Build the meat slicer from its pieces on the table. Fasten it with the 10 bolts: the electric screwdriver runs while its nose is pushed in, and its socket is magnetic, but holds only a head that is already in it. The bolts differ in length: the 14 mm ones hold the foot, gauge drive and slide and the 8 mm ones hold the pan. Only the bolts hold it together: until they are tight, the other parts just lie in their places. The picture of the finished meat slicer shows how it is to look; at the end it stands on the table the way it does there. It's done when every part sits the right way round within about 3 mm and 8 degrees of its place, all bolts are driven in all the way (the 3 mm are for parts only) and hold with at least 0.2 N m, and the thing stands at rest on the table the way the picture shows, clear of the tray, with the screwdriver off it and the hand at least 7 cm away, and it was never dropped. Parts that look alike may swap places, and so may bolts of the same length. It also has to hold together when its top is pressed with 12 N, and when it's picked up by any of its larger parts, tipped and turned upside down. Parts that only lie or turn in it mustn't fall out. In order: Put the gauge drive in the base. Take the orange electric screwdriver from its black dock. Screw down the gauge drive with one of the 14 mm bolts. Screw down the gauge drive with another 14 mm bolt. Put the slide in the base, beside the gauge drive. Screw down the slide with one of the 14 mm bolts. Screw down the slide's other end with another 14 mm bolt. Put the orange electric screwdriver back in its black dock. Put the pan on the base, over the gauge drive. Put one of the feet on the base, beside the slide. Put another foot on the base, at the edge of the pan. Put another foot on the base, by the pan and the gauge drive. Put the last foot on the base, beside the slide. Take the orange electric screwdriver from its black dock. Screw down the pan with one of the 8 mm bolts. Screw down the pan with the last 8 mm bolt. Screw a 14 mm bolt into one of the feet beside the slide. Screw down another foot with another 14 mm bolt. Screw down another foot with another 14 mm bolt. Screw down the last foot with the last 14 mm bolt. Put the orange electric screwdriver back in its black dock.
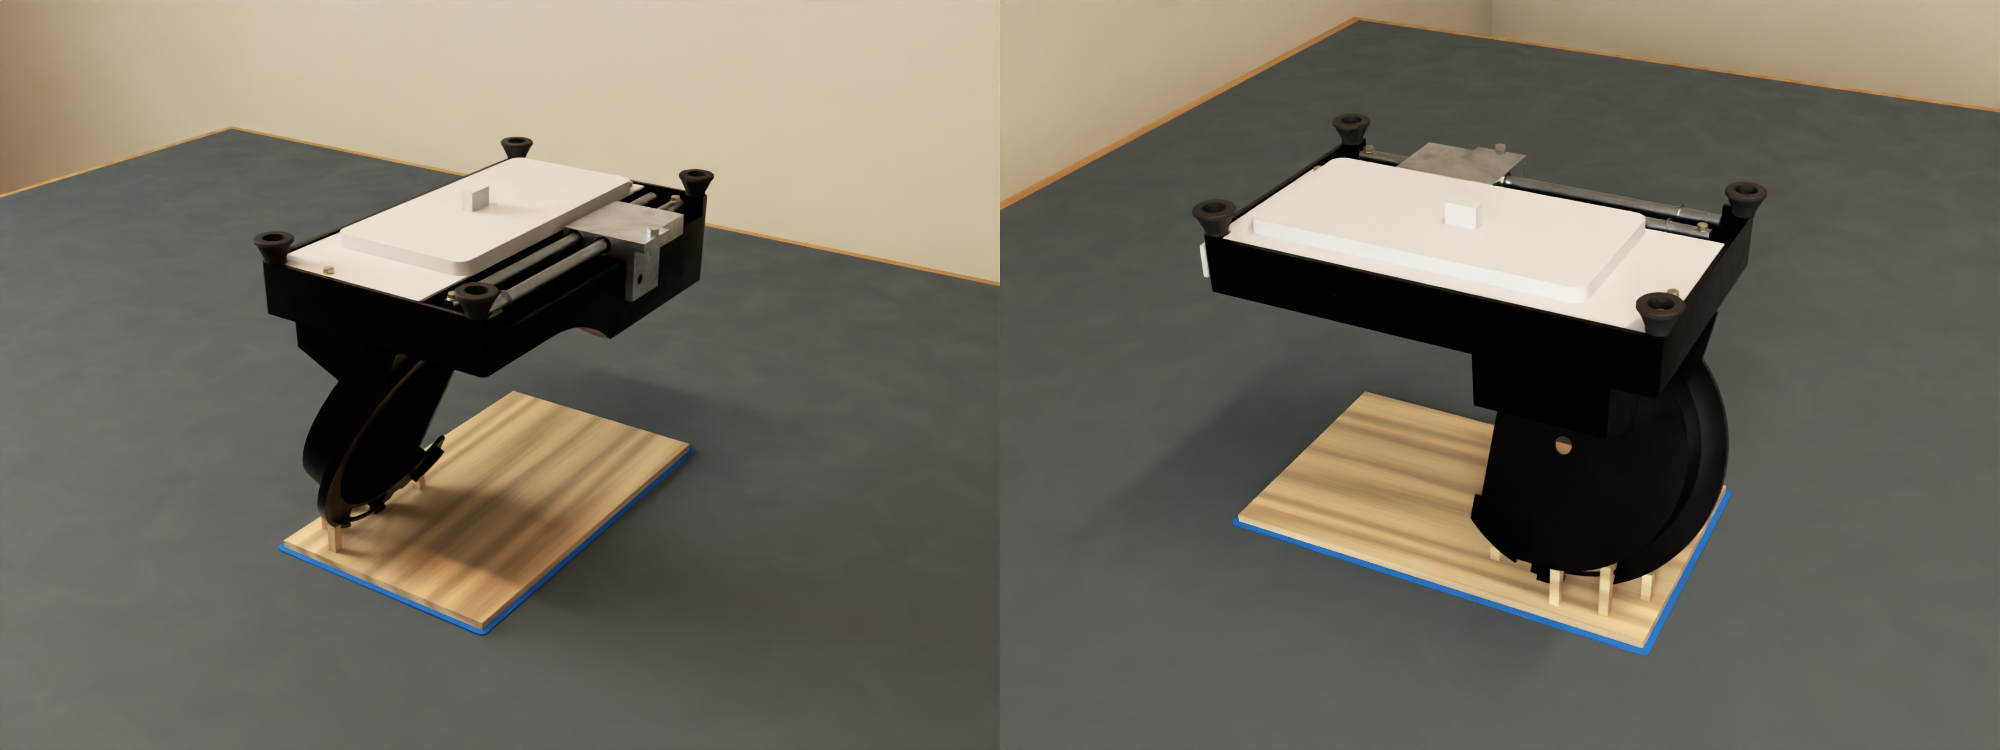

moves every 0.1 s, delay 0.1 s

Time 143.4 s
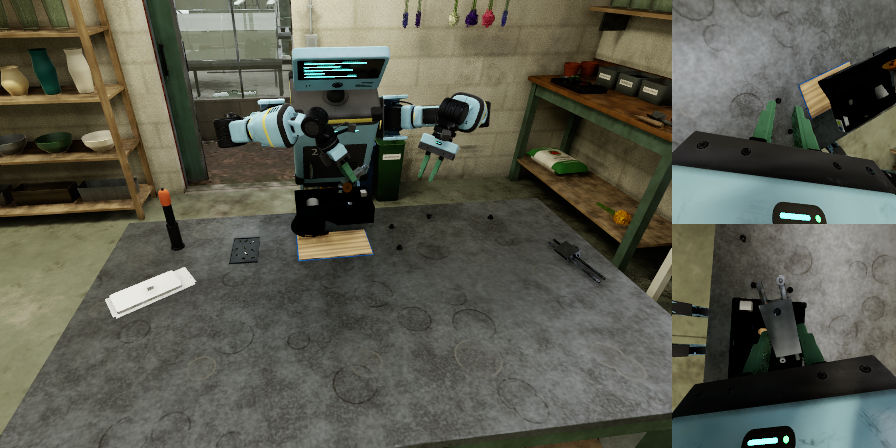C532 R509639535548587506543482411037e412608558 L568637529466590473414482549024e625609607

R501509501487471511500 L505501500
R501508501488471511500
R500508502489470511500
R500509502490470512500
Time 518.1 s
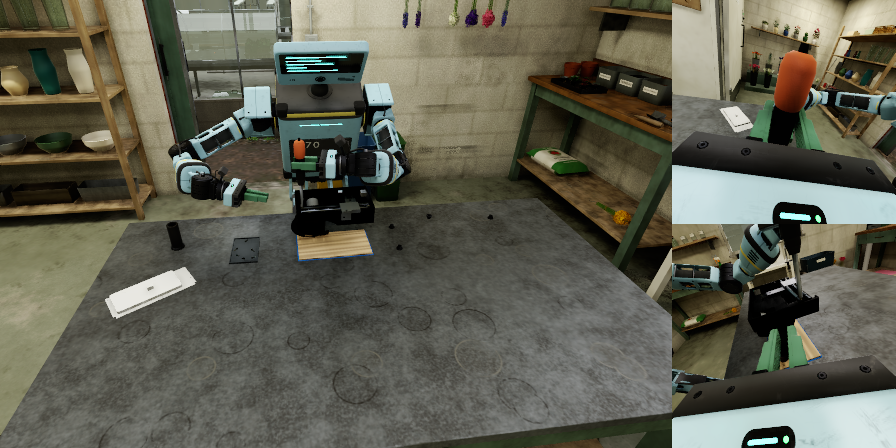C532 R440657538599516494494500400012e349650609 L464620526400499505505500600029e551651586

L500504499
L500505499
hold
hold
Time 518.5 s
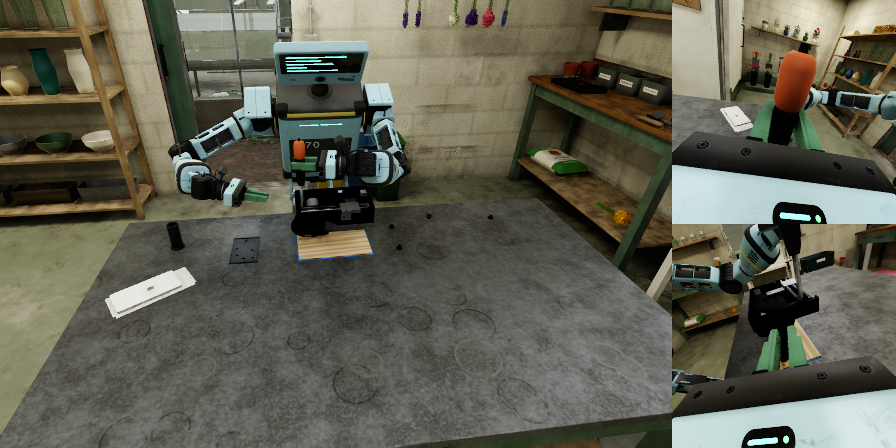C532 R440657538599516494494500400012e349650609 L464621526400499505505500600029e551652586

hold
hold
L500505499
hold
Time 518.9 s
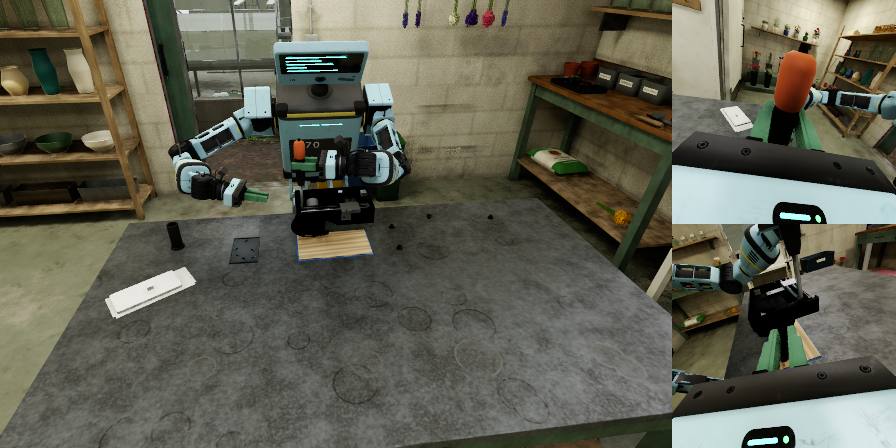C532 R440657538599516494494500400012e349650609 L464621526400499505505500600029e551652586

hold
hold
hold
L500505499
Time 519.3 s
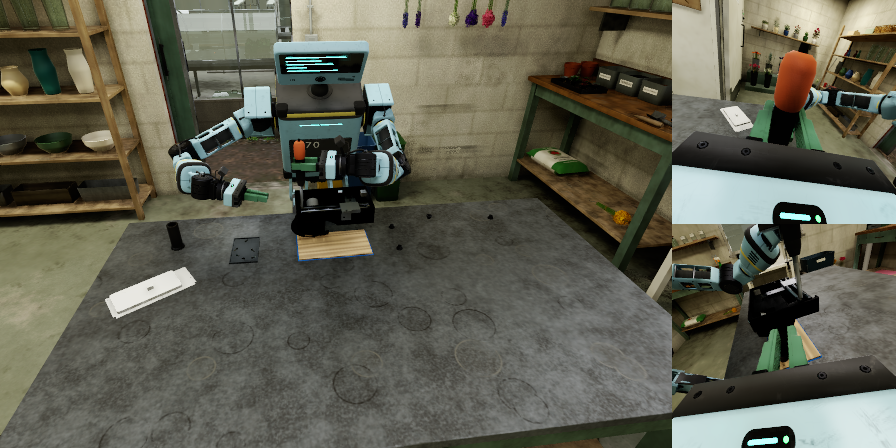C532 R440657538599516494494500400012e349650609 L464621526400499505505500600029e551652586

hold
hold
hold
L500505499
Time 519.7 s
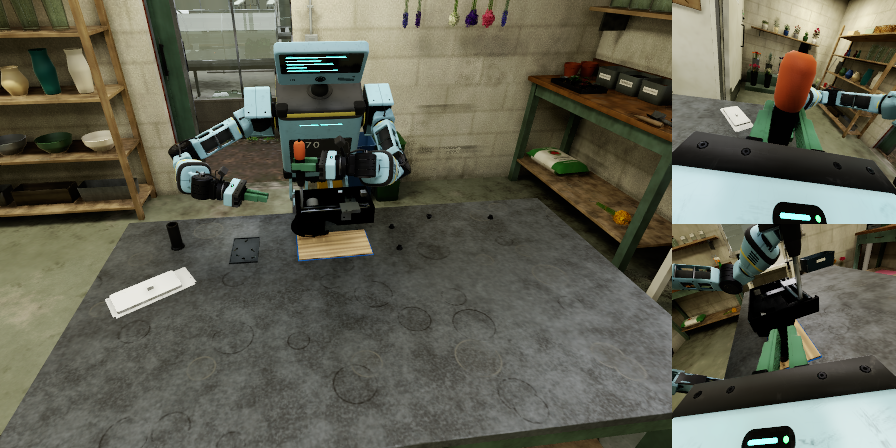C532 R440657538599516494494500400012e349650609 L464621526400499505505500600029e551652586

hold
hold
hold
L500505499
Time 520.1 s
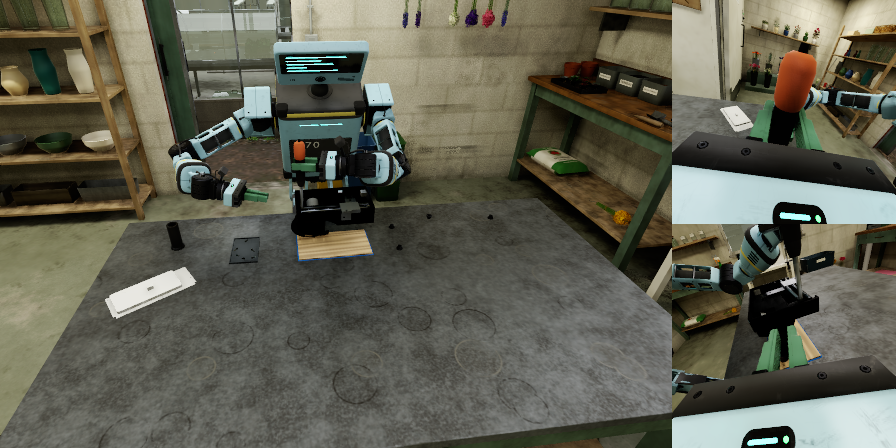C532 R440657538599516494494500400012e349650609 L464621526400499505505500600029e551652586

hold
hold
L500505499
hold
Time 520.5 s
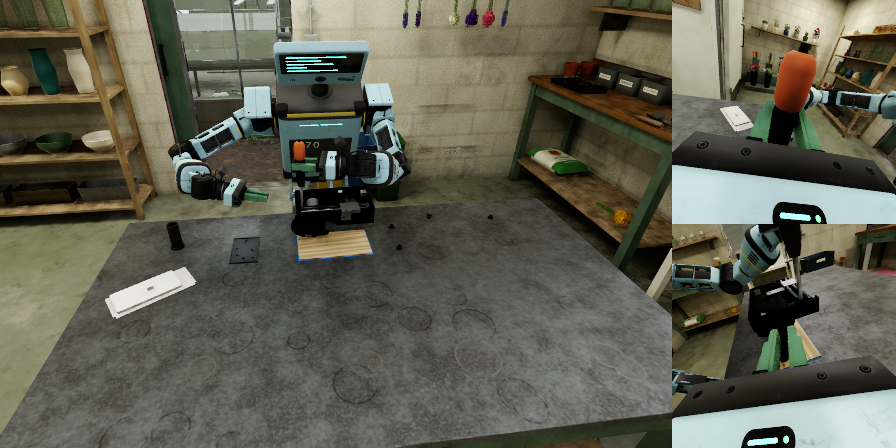C532 R440657538599516494494500400012e349650609 L464622526400499505505500600029e551652586

hold
L500505499
hold
hold
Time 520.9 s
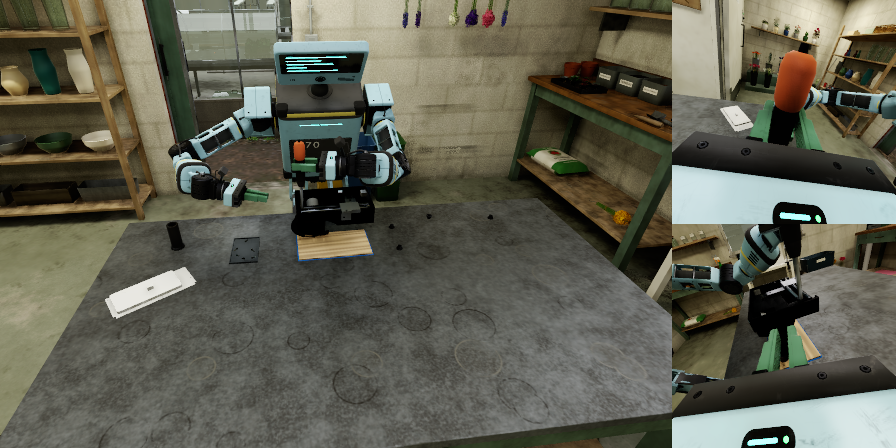C532 R440657538599516494494500400012e349650609 L464622526400499505505500600029e551652586

L500505499
hold
hold
L500505499
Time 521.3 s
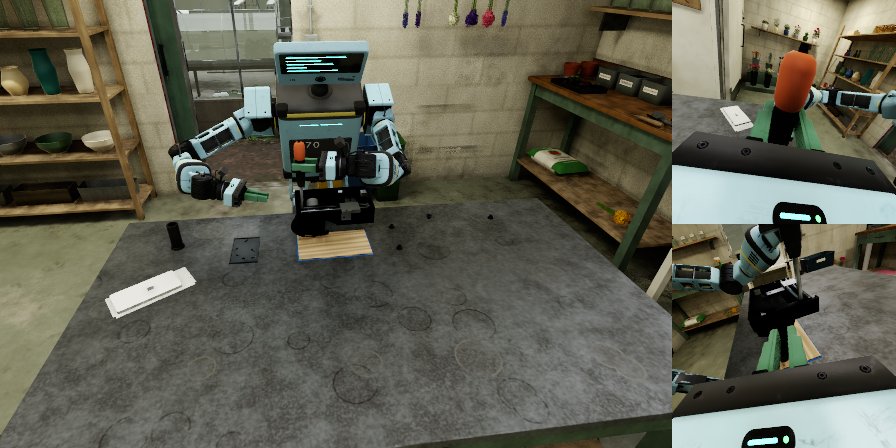C532 R440657538599516494494500400012e349650609 L464622526400499505505500600029e551652586

hold
L500506499
hold
L500505499
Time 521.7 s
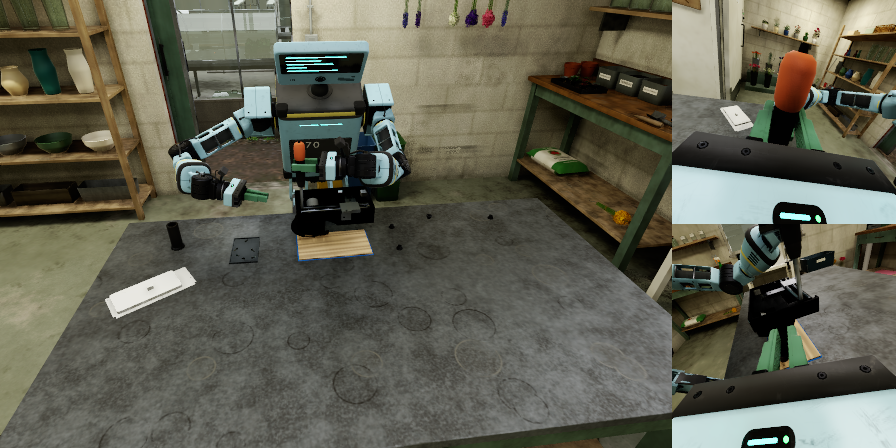C532 R440657538599516494494500400012e349650609 L464622526400499505505500600029e551652586

hold
hold
hold
hold
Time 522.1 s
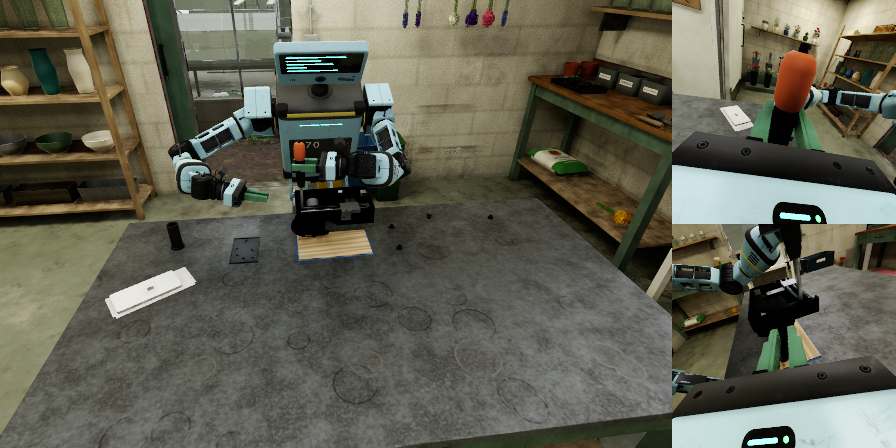C532 R440657538599516494494500400012e349650609 L464622526400499505505500600029e551652586

L500505499
hold
hold
L500505499
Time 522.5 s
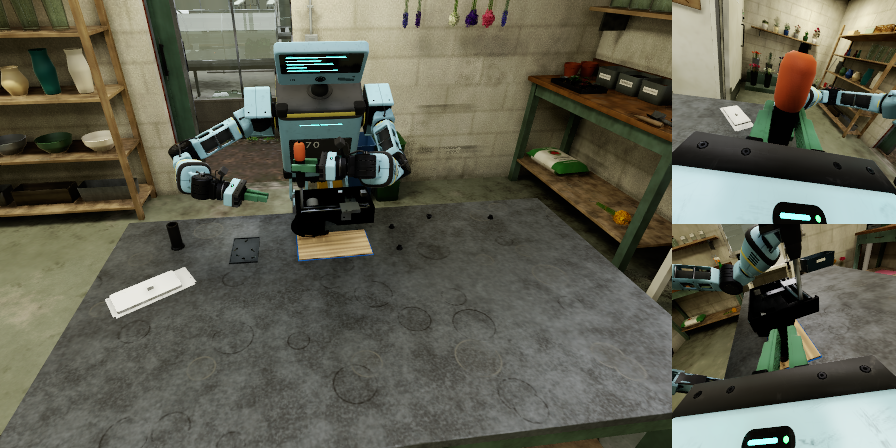C532 R440657538599516494494500400012e349650609 L464622526400499505505500600029e551652586

hold
L500506500
hold
L500505499
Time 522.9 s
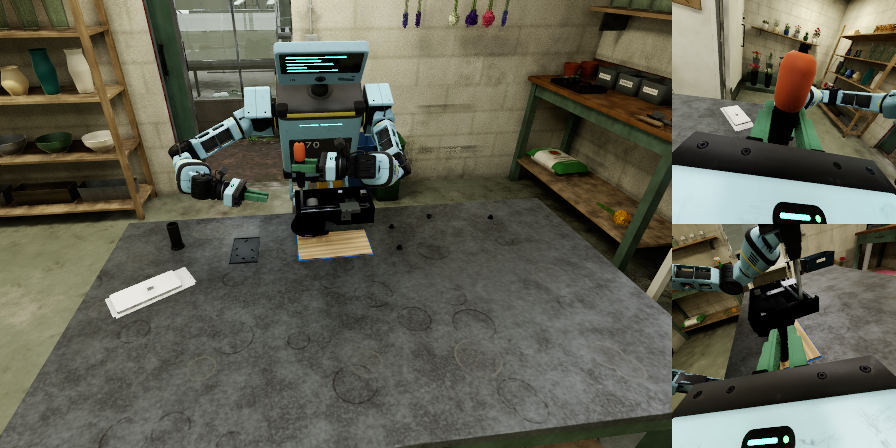C532 R440657538599516494494500400012e349650609 L464622526400499505505501600029e551653586

hold
hold
hold
hold
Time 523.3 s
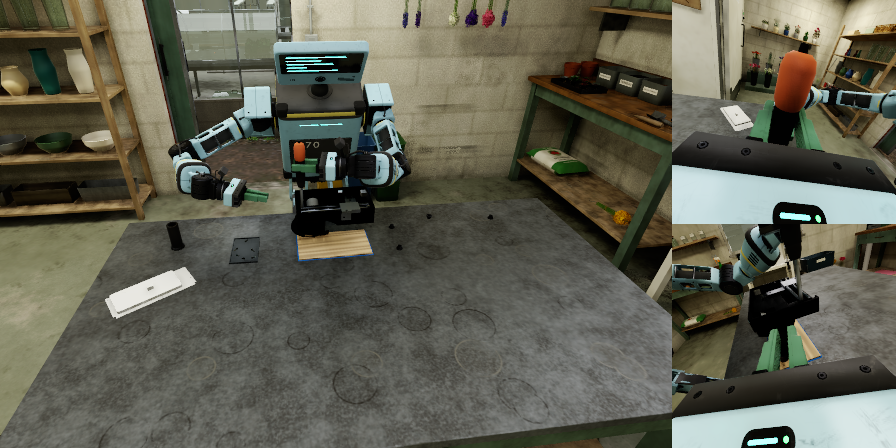C532 R440657538599516494494500400012e349650609 L464622526400499505505500600029e551653586

Le504497500
hold
hold
L500505499
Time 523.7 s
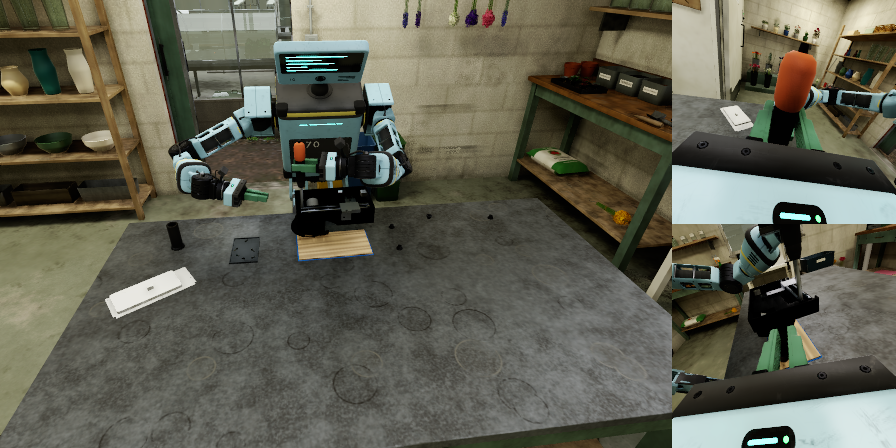C532 R440657538599516494494500400012e349650609 L464622526400499505505501600029e552652586

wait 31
L500504499
hold
L500502499
L500500499
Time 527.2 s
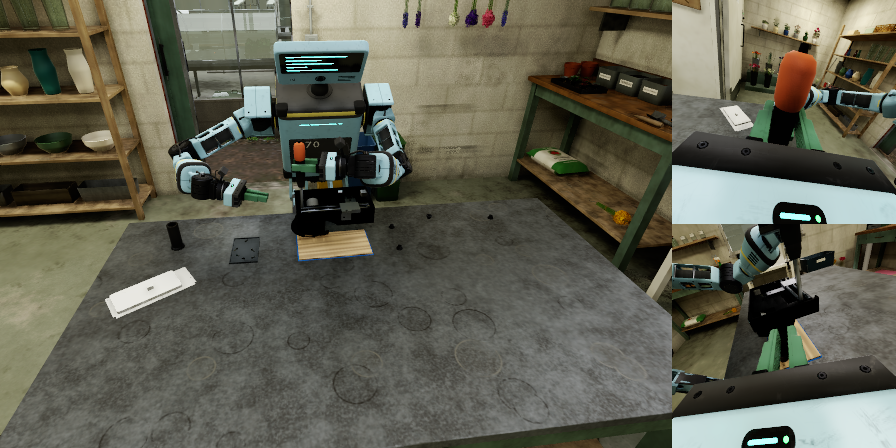C532 R440657538599516494494500400012e349650609 L464622526400499505505501600029e552652586

L499498499
L499496499500500500500
L500493500
L500487501
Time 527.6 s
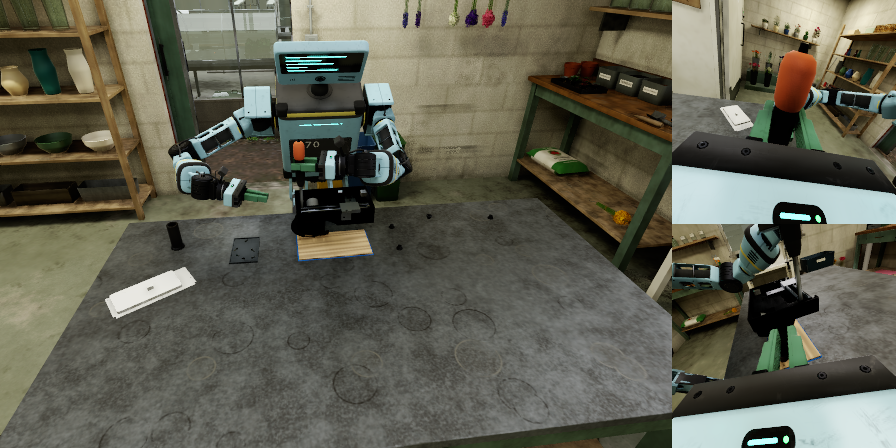C532 R440657538599516494494500400012e349650609 L463621526400500505505500600029e552651586

L500480501
L499476500
L499473500
L500474500
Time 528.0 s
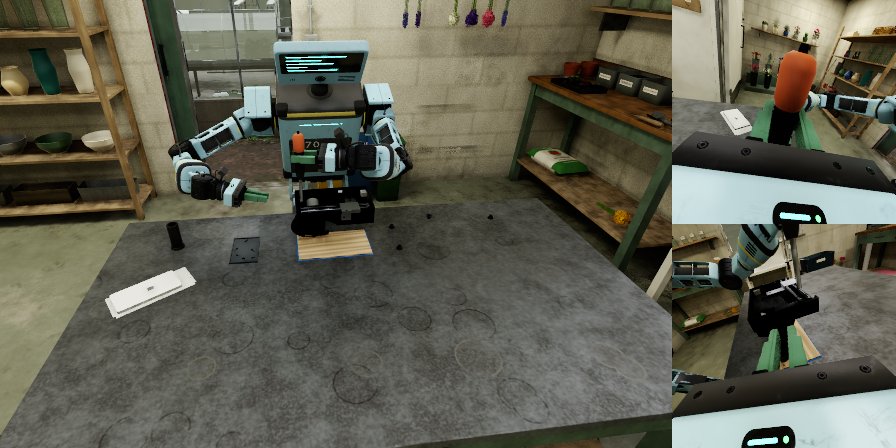C532 R440657538599516494494500400012e349650609 L463614526400500505505500600029e552646584

L501477500
L501483501
L500491501
L500496500
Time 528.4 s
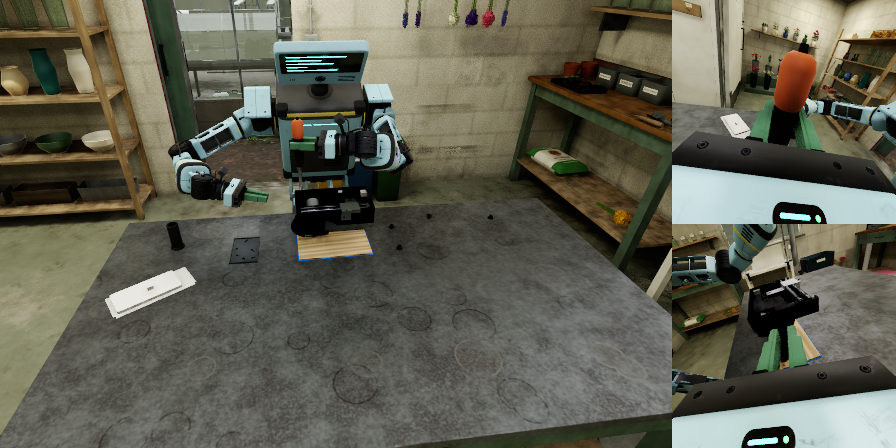C532 R440657538599516494494500400012e349650609 L463604526400500505505500600029e552640583

L500499500
hold
hold
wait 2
B500498500
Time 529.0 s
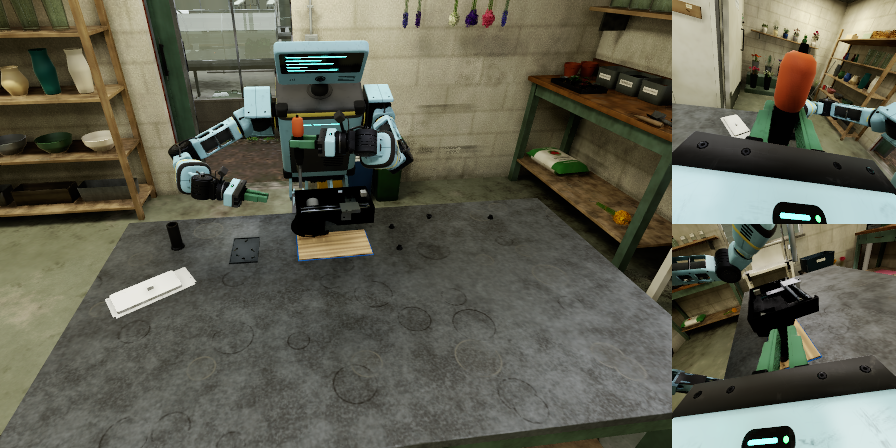C532 R440657538599516494494500400012e349650609 L463603526400500505505500600029e551640583

B500495500
B500493500
B500490500
B500487500
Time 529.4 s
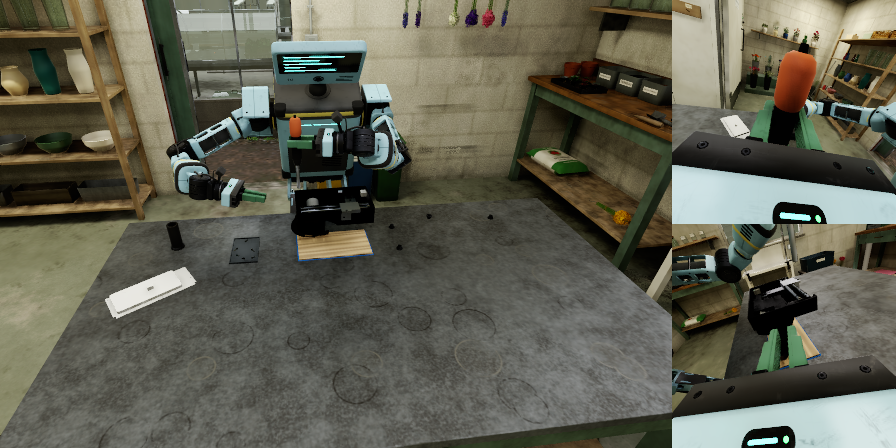C532 R437657537599516494494500400012e347650609 L461603526400500505505500600029e550640582

B500484500
B500482500
B500480500
B500477499
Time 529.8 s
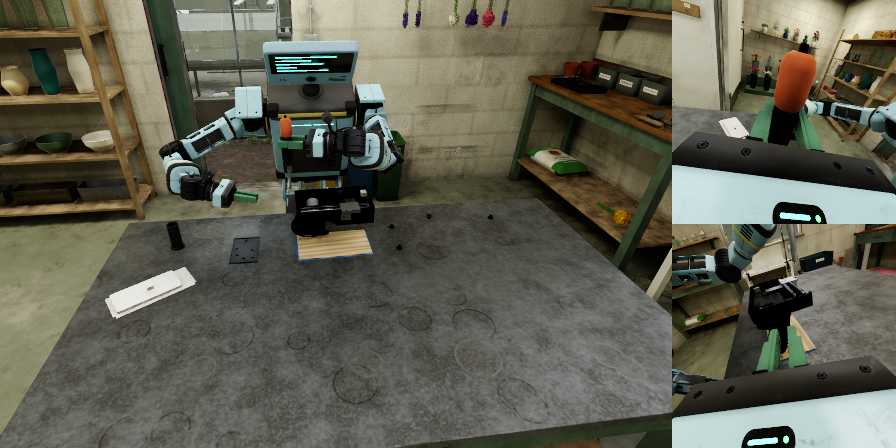C532 R430657537599516494494500400012e340650608 L454603525400500505505500600029e543640582

B501475499
B501473500
B500471500
B500469500
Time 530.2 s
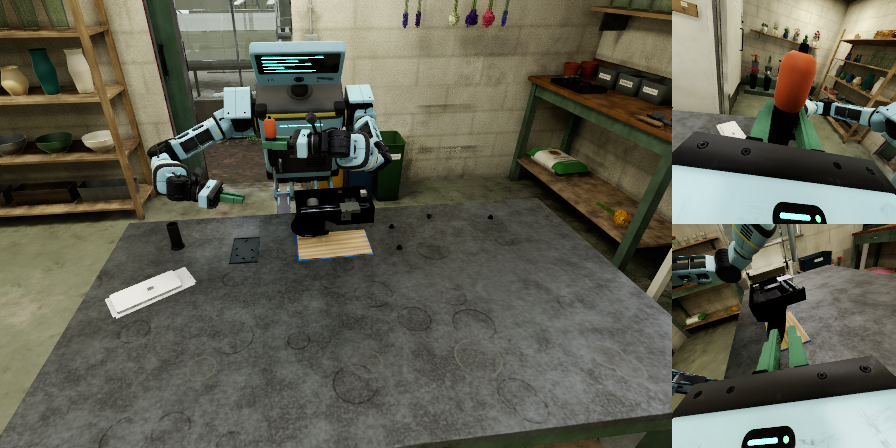C532 R418657535599516494494500400012e329650607 L442603523400500505505500600029e532640580

B500468500
B500466500
B500465499
B500463499
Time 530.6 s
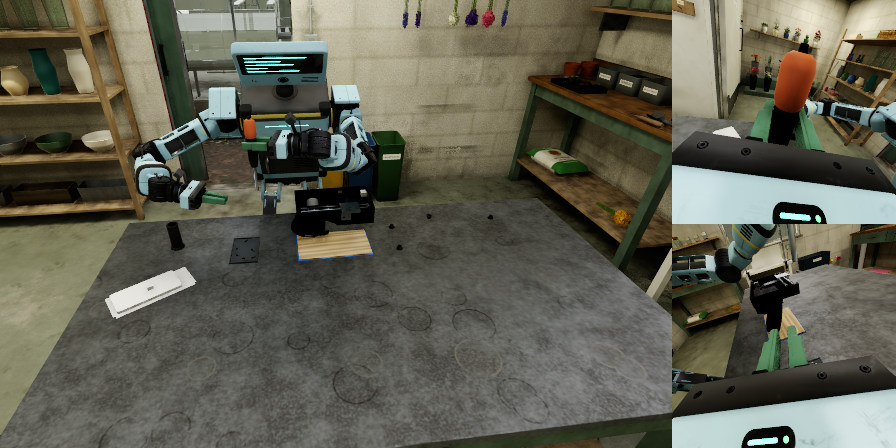C532 R404657534599516494494500400012e315650605 L428603522400500505505500600029e518640579

B501463500
B501462500
B500462500
B500461499
